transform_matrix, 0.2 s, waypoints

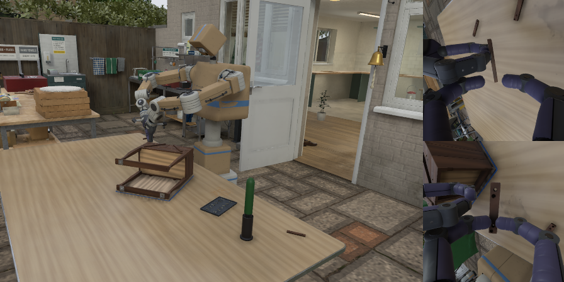R 381 -56 141, -1 71 -70, 0 -70 -71, 5, tips 0 -11 130, 0 10 129. L 408 -38 157, 0 -71 -71, 0 71 -71, 21, tips 0 19 130, 0 -19 130. Base. Camera 880 1717 654, -43 -86 -28, -90 44 4
right matrix: 1.000 0.001 -0.005 0.381 0.005 -0.704 0.711 -0.056 -0.003 -0.711 -0.704 0.141; gripper: 0.005; thumb: 0.000 -0.011 0.130; index: 0.000 0.010 0.129
left matrix: -1.000 -0.004 0.003 0.408 -0.005 0.708 -0.706 -0.038 0.001 -0.706 -0.708 0.157; gripper: 0.021; thumb: 0.000 0.019 0.130; index: 0.000 -0.019 0.130
base: 0.000 0.000 0.000

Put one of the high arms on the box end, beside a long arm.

right matrix: 1.000 0.001 -0.005 0.382 0.005 -0.704 0.711 -0.056 -0.003 -0.711 -0.704 0.141; gripper: 0.000; thumb: 0.000 -0.006 0.127; index: 0.000 0.005 0.126
left matrix: -1.000 -0.004 0.003 0.407 -0.004 0.708 -0.706 -0.052 0.001 -0.706 -0.708 0.142; gripper: 0.015; thumb: 0.000 0.016 0.128; index: 0.000 -0.014 0.128
